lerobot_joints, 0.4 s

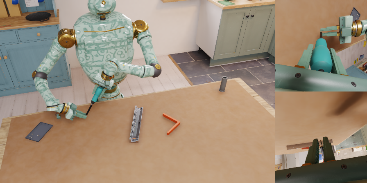R joints 7 45 -18 100 119 -85 123, 366 -214 61, 0 79 -61, -100 0 0, 11. L joints 62 8 -68 109 92 -100 98, 365 -114 214, 1 -50 -86, -35 -81 47, 37. Torso joints 343. Base. Camera 1577 -175 1108, -78 20 -60, 26 97 -1
{"right_j1.pos": 7.0, "right_j2.pos": 44.9, "right_j3.pos": -17.9, "right_j4.pos": 99.7, "right_j5.pos": 119.2, "right_j6.pos": -85.1, "right_j7.pos": 122.7, "right_grip.pos": 10, "left_j1.pos": 62.1, "left_j2.pos": 8.5, "left_j3.pos": -68.4, "left_j4.pos": 108.6, "left_j5.pos": 92.0, "left_j6.pos": -99.8, "left_j7.pos": 97.9, "left_grip.pos": 34, "t1.pos": 343.0, "forward.pos": 0.0, "left.pos": 0.0, "turn_left.pos": 0.0}

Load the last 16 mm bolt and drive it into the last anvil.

{"right_j1.pos": 6.6, "right_j2.pos": 48.3, "right_j3.pos": -15.6, "right_j4.pos": 99.9, "right_j5.pos": 122.1, "right_j6.pos": -87.1, "right_j7.pos": 118.0, "right_grip.pos": 10, "left_j1.pos": 65.9, "left_j2.pos": 10.9, "left_j3.pos": -67.5, "left_j4.pos": 109.6, "left_j5.pos": 97.5, "left_j6.pos": -101.9, "left_j7.pos": 99.0, "left_grip.pos": 25, "t1.pos": 343.1, "forward.pos": 0.0, "left.pos": 0.0, "turn_left.pos": 0.0}
